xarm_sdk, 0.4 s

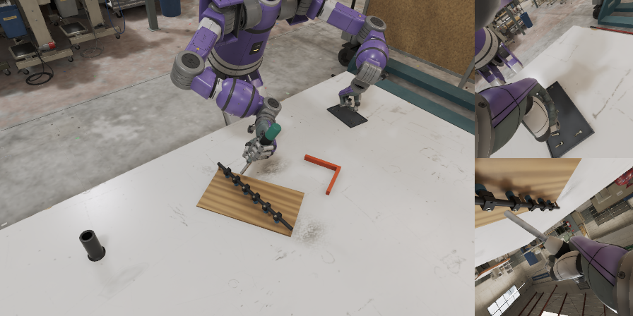R 583 -413 957, 20 -95 24, 93 11 -34, 0, tips 35 64 103, 20 37 69, 6 36 68, -9 34 62. L 449 204 789, 24 4 -97, 96 -13 24, 0, tips 18 -41 106, 20 -53 107, 7 -45 63, -10 -44 55. Base. Camera 1149 -800 1596, -61 39 -69, 53 85 1
right.set_servo_cartesian([583.2, -413.4, 957.4, -55.0, 65.1, -135.7])
right.set_gripper_position(0)
right.move_thumb(35.3, 63.6, 102.8)
right.move_index(19.9, 37.3, 68.6)
right.move_middle(6.0, 36.3, 68.0)
right.move_ring(-9.1, 33.5, 61.7)
left.set_servo_cartesian([449.5, 204.3, 788.8, 166.2, -3.8, 83.4])
left.set_gripper_position(0)
left.move_thumb(18.3, -40.5, 105.6)
left.move_index(19.7, -53.2, 107.1)
left.move_middle(6.9, -44.8, 62.8)
left.move_ring(-10.3, -43.6, 55.4)
base.move(0.0, 0.0, 0.0)

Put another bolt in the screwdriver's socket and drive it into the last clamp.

right.set_servo_cartesian([605.1, -362.5, 938.1, -84.3, 64.2, -154.5])
right.move_thumb(34.2, 64.5, 102.0)
right.move_index(21.3, 46.2, 56.5)
right.move_middle(6.3, 43.3, 59.1)
right.move_ring(-10.0, 43.7, 53.6)
left.set_servo_cartesian([468.1, 194.0, 789.7, 160.0, -7.7, 72.3])
left.move_thumb(18.9, -44.0, 103.7)
left.move_index(20.0, -49.5, 104.6)
left.move_middle(6.9, -44.8, 63.5)
left.move_ring(-10.2, -43.6, 55.3)
base.move(0.1, 0.2, 0.0)
